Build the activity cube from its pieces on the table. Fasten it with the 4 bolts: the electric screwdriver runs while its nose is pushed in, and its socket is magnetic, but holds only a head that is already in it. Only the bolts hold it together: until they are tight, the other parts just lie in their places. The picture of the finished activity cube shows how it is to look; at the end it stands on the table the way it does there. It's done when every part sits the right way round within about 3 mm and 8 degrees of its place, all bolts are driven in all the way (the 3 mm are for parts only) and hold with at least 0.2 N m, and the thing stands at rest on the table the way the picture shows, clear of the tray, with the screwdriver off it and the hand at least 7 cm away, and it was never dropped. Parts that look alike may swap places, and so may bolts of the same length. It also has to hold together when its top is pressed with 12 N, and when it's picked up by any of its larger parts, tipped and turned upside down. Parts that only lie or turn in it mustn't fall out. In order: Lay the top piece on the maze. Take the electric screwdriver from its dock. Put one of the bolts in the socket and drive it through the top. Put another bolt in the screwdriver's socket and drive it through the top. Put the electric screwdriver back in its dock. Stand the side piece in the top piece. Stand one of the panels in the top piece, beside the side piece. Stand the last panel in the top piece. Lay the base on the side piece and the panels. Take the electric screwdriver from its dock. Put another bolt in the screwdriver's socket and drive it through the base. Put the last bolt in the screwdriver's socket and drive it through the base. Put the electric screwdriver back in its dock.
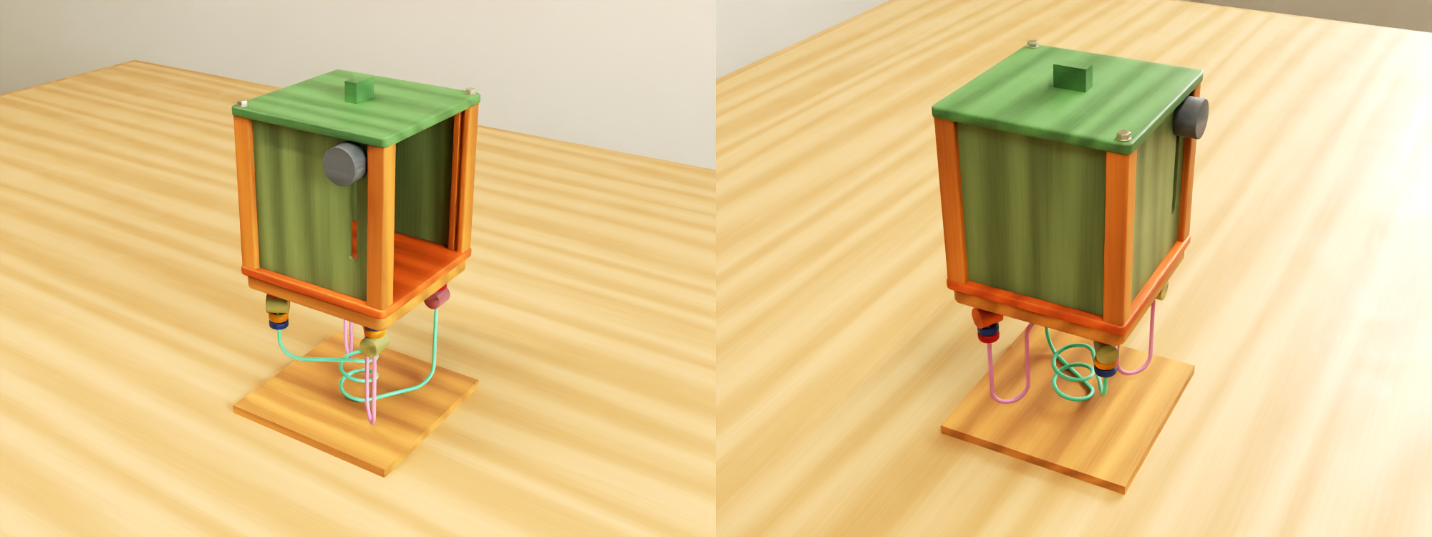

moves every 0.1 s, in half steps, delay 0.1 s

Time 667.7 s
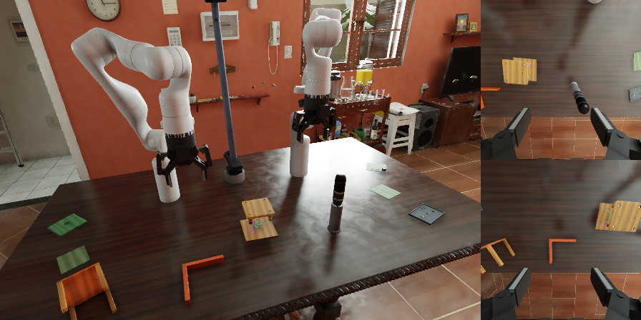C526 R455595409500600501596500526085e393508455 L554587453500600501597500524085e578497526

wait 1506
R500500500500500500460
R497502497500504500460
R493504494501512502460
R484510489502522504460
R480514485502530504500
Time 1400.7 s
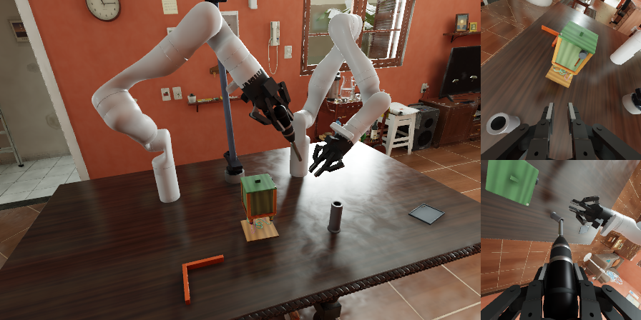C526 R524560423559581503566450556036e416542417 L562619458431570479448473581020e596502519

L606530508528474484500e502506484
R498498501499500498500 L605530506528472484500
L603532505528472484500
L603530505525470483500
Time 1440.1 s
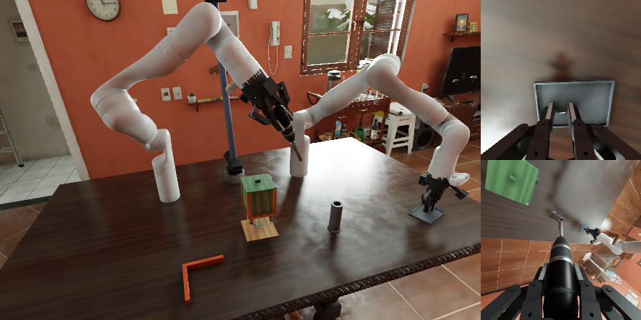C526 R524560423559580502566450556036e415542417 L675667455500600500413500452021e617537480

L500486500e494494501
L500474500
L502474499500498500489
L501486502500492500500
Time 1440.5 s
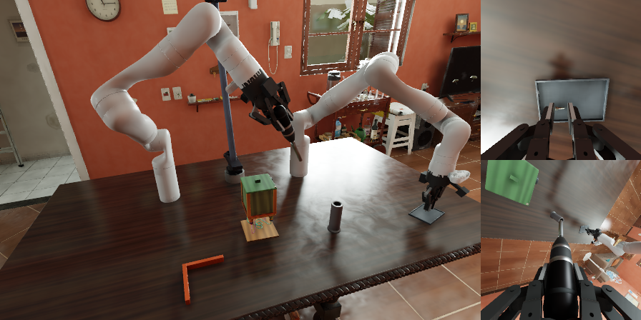C526 R524560423559580502566450556036e415542417 L675663455500600500413500451021e616536480

L501496502500482500500
L498498501500472500500
L497498499500464500500
L496498502500456500500
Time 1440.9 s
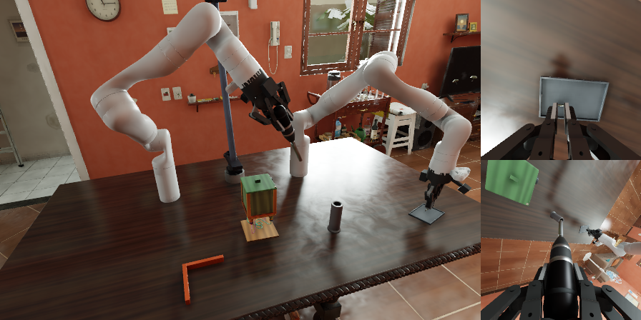C526 R524560423559580502566450556036e415542417 L675662456500600499421500439009e614536480

L498498501500448500500
L498498501500446500500e485510480
L497500499500446500500
L496500500500446500500
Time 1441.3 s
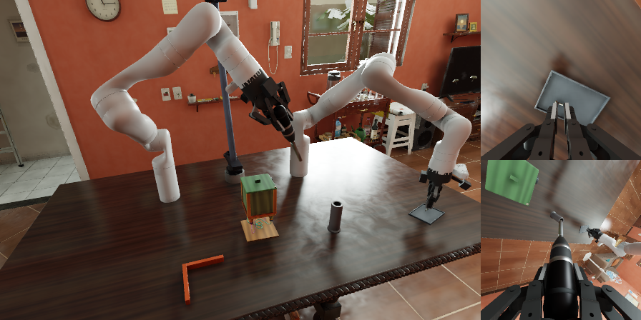C526 R524560423559580502566450556036e415542417 L675661456500600499449499414010e612537477

L498498501500446500500
L497498499500446500500
L497498499500446500500
L496500502500446500500
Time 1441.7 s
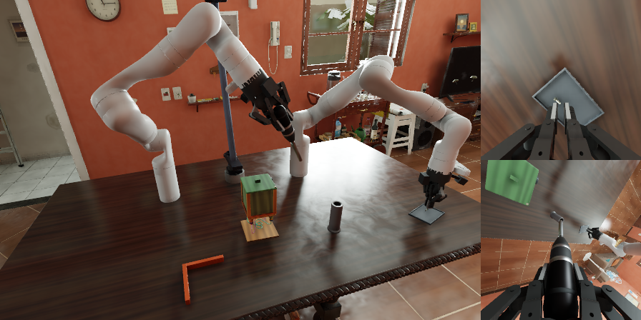C526 R524560423559580502566450556036e415542417 L675661457500600499487499401010e609538474

L498498501500446500500
L498498501500446500500e486514482
L496500502500450500500
L496500500500458500500
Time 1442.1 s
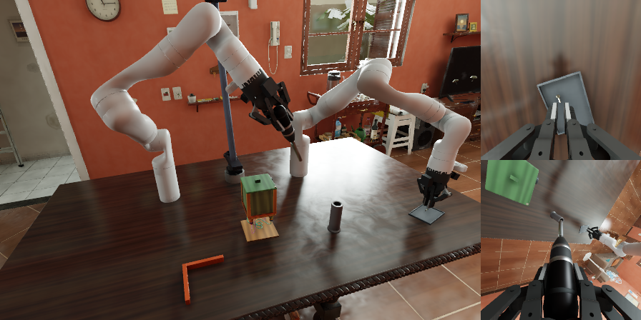C526 R524560423559580502566450556036e415542417 L675661457500600499526499403010e606541471

L500498500500466500500
L499498498500476500500
L500500500501486502500
hold
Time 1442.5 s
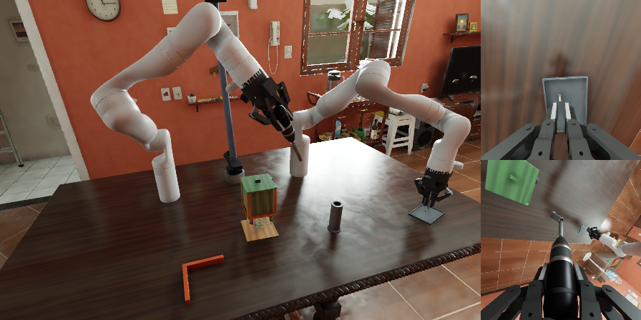C526 R524560423559580502566450556036e415542417 L674661458500600499547499412010e604542469

hold
hold
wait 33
L498504501
L498514501500498500500
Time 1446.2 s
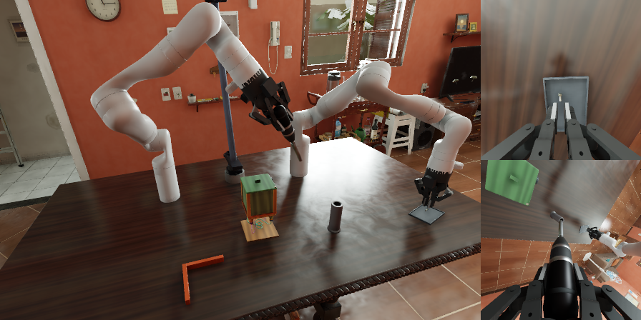C526 R524560423559580502566450556036e415542417 L674661458500600500548500412010e604543469

L498522501
L498526501
L500520500
L498518501
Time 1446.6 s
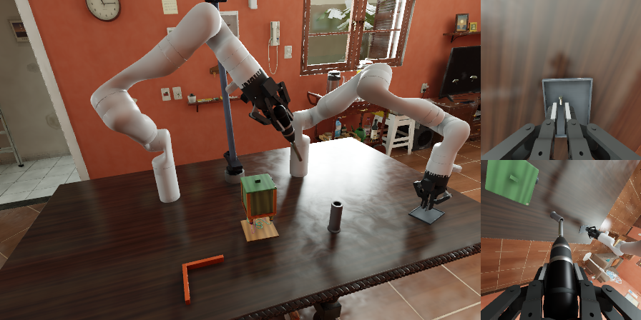C526 R524560423559580502566450556036e415542417 L674664458500600500549500413010e605544468

L498512501
hold
hold
L498504501500500500495
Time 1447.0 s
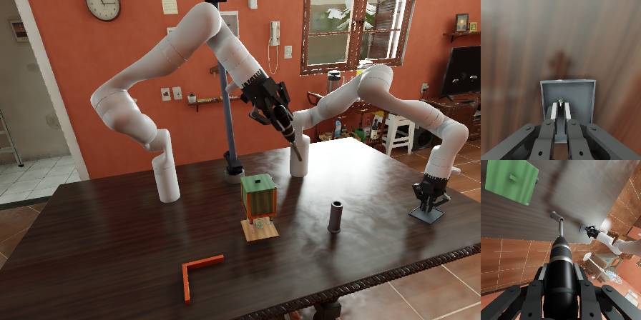C526 R524560423559580502566450556036e415542417 L674667458500600500549500413010e606545467

L498504501500500500495
L498504501500500500495
hold
hold
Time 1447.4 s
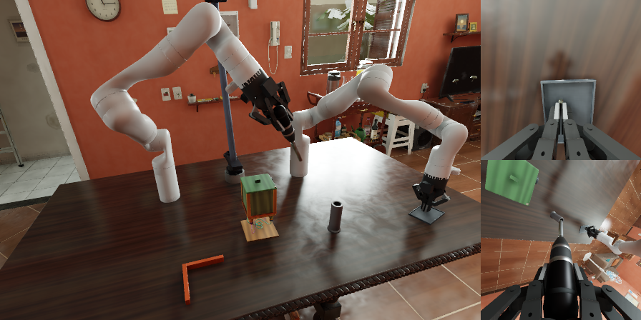C526 R524560423559580502566450556036e415542417 L674667458500600499549499413002e605545467

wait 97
L500492500
L500476500
L499452498500502500500
L494436496498506501500
L475440493494516502500e476458521
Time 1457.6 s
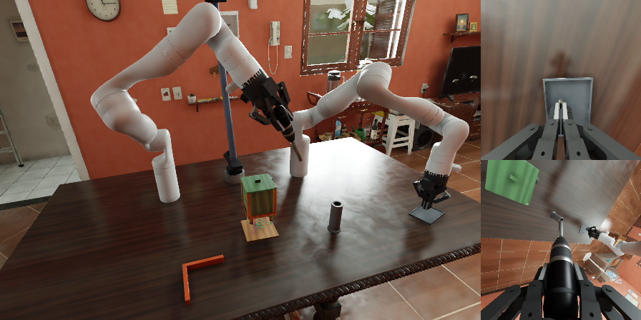C526 R524560423559580502566450556036e415542417 L674662458500600500548500412002e604542468

L456454493491530504500
L435466491490544507500
L426470491488550507500
L422472490486552508500
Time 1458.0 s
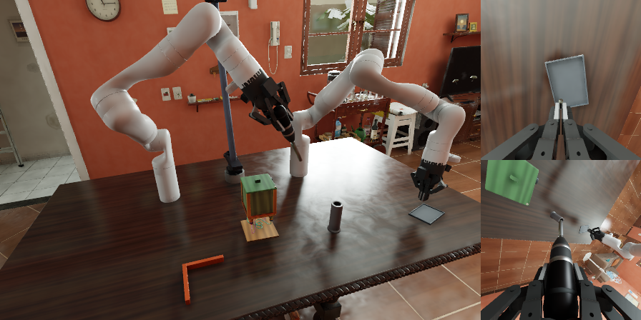C526 R524560423559580502566450556036e415542417 L665652456497600494530495405002e599532474

L422474492484552509500
L423472494483552507500
L423474494483552505500
L424472492482552504500
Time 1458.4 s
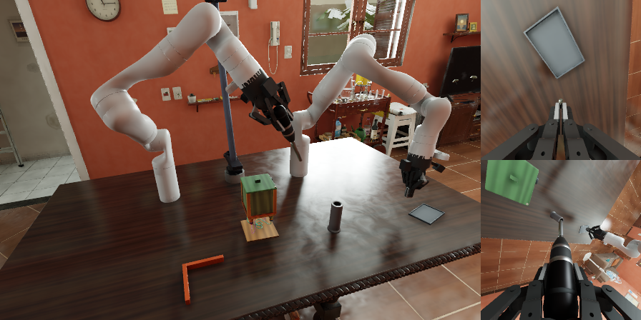C526 R524560423560580502566450556036e415542417 L649646454488598486492485401002e596521485

L427472493480552504500e486466543
L425470493479550502500
L423472494479550502500
L422470492477550501500
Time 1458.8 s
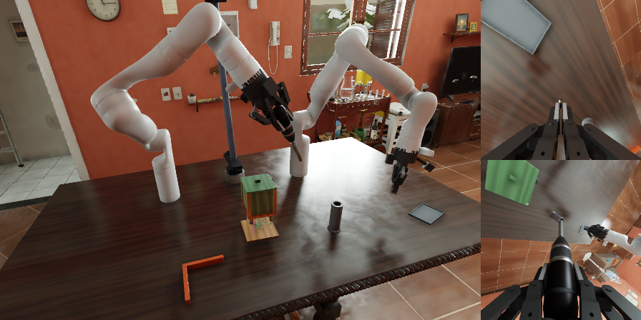C526 R524560423559580502566450556036e415542417 L633640452479595479457472414002e592513494

L425472493477550501500
L424472490474548500500
L422472490473548499500
L424470492472548497500
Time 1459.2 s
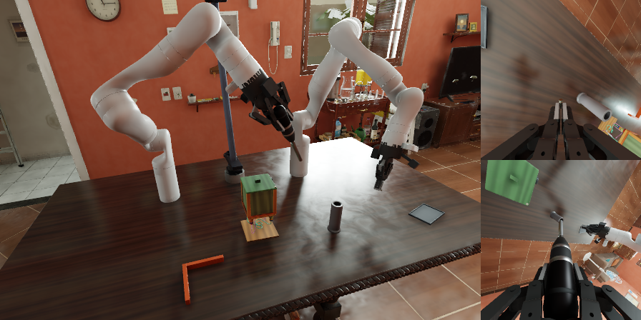C526 R524560423560580502566450556036e415542417 L616634450470591472430459441002e590507504

L424470492472546495500
L427472493470544496500
L427472493470544496500
L429472492469542494500
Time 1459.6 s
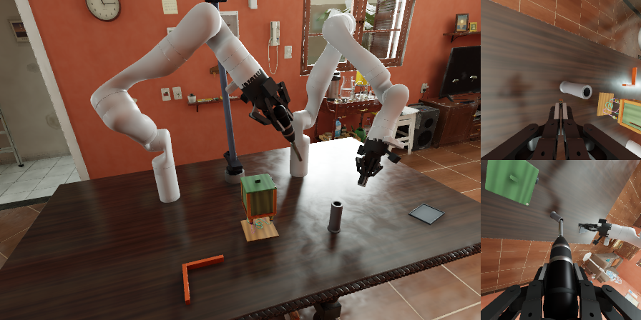C526 R524560423560580502566450556036e415542417 L601628448463586465416454473002e587502513

L429470492469542494500
L429470492468542492500e502488540
L427472493466542491500e510490544
L425474493466540491500e509492542
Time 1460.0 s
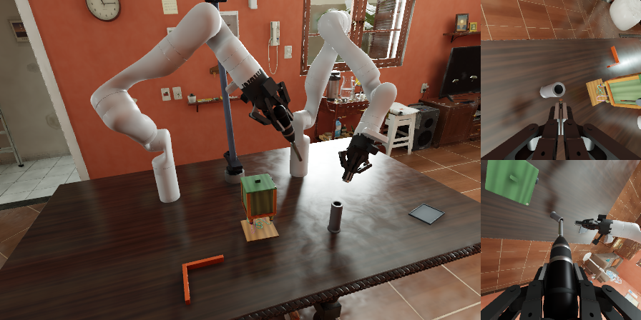C526 R524560423560580502566450556036e415542417 L584621446455579459411457516002e586499521

L425472493464538492500e508494538
L427472493463536490500e508494534
L430474494465534489500e510496528
L431476493467532490500e512498523
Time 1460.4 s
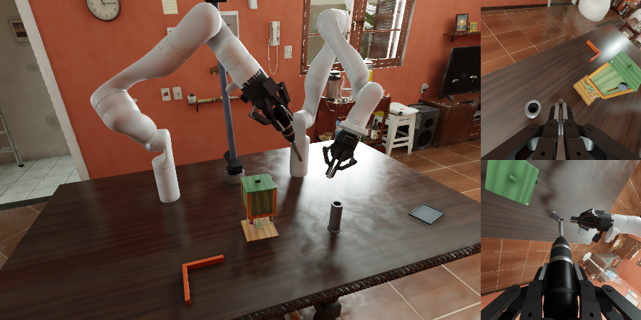C526 R524560423560580502566450556036e415542417 L567615445448571453418473550002e587498529

L434476494467532490500e519500518
L438474492467530490500e520502515
L448472492473524494500
L458468490481518495500
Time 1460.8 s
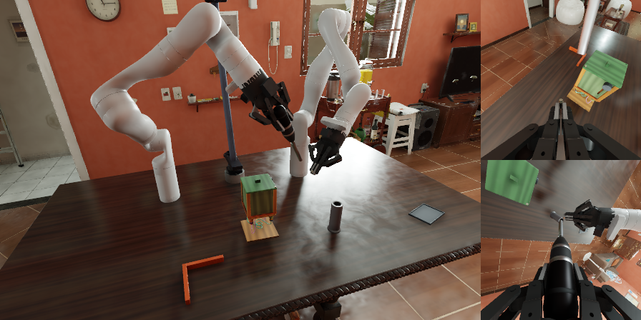C526 R524560423560580502566450556036e415542417 L553609444442564450430494572002e590498534

L473466488
L481472491
L493484494
hold
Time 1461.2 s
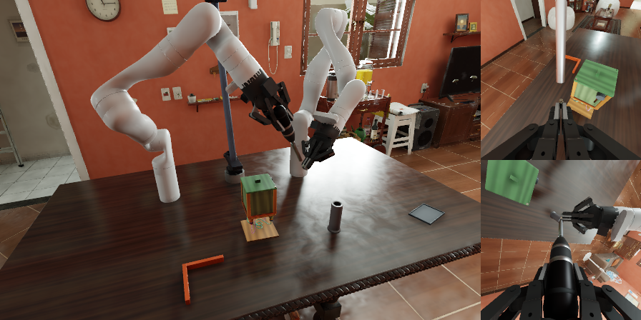C526 R524560423559580502566450556036e415542417 L546603442440561449436501577002e587497536

hold
hold
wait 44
L497498499
L495492493
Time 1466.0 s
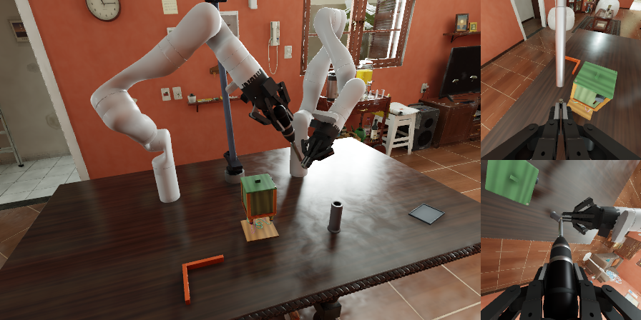C526 R524560423559580502566450556036e415542417 L546602442439561449436501577002e586497536

L492488492
L492488492
L494490496
L496490495
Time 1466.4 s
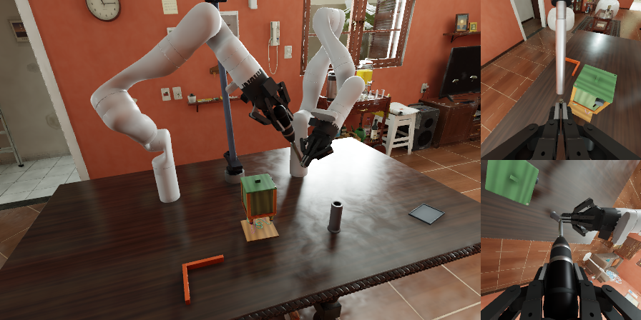C526 R524560423559580502566450556036e415542417 L544600441439561449436501577002e585496536

L497492497
L497490497
L498490496
L498490496
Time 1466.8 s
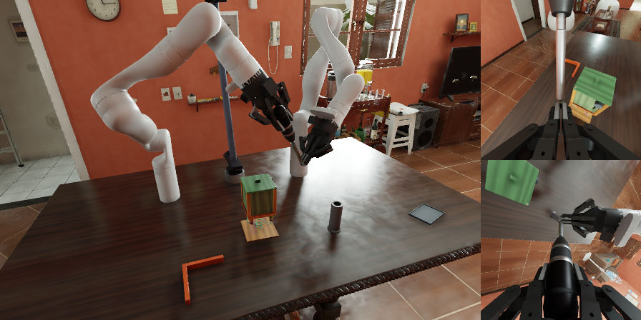C526 R524560423559580502566450556036e415542417 L544598440439561449436501577002e584496537

L497492497
L497496499
hold
hold
hold
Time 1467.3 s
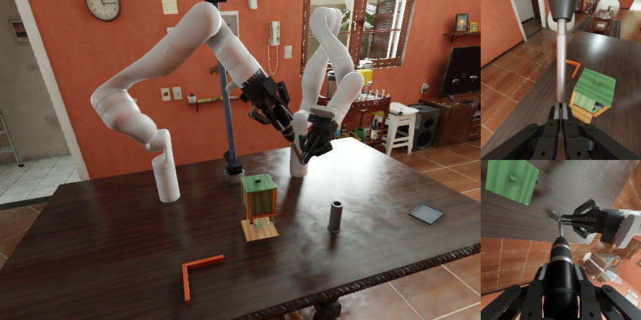C526 R524559423559580502566450556036e415542417 L544597440440561449436501577002e583496538

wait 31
R502500499503508503500
R500500500511524510500 L497498499
R501500502517538514500
R502500504518544516500
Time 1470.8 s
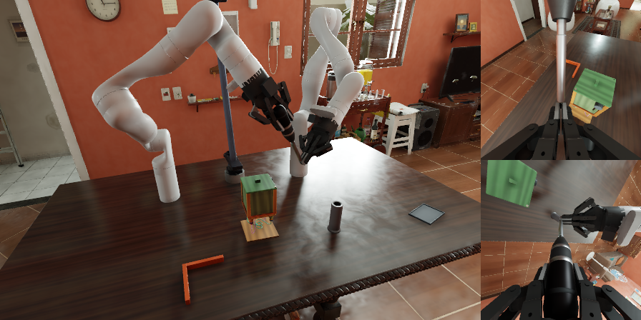C526 R524559423557582501571450549036e416540418 L543597440440561449436501577002e583496538

R501500502518544516500e538466532 L499496498
R499498503518546516500
hold
R503498503496492495500
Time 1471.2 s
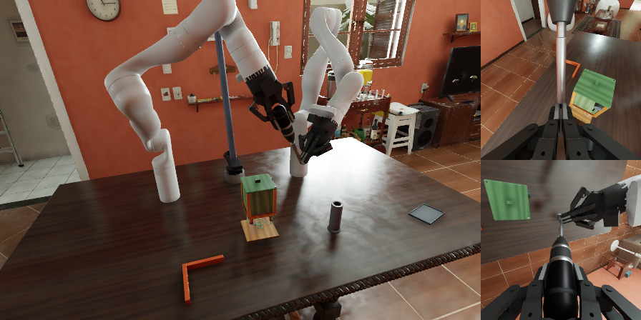C526 R524559423546589496588455516036e423533425 L543597439440561449436501577002e582496538

R503498501485462485500
R502500499480452480500e461542460
R500498500480450480500
R503498501480450480500
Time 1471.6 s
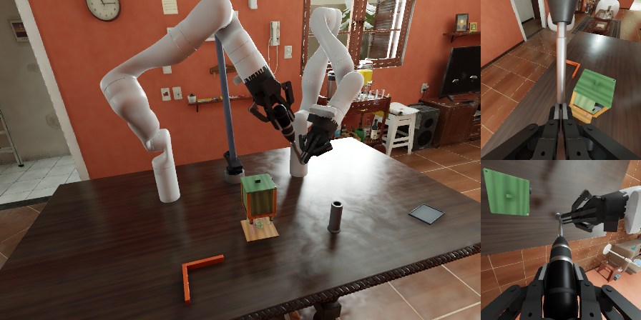C526 R524559424553585498580452536036e419536422 L543597439440561449436501577002e582496538

R503498501480452480500
R503500501480452480500e492562462
R501500502481452482500
R500500500481454482500e511570465
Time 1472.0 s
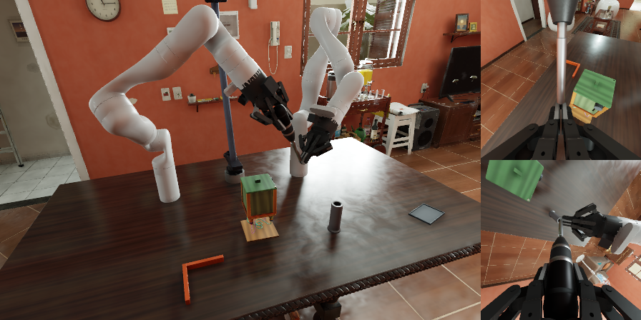C526 R524559423563578505555451568036e414546414 L543597439439561449436501577002e582496538

R501498502484460483500e521570469 L500500500
R502500499491476489500
R502500499
hold
